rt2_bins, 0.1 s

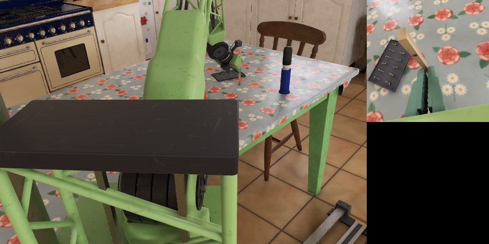R 1026 -147 71, 58 -40 -71, -57 -82 0, 4. Base. Camera -398 -136 633, 85 16 -50, 14 -99 -7

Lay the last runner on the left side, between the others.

0 129 128 131 128 128 128 254 128 128 128
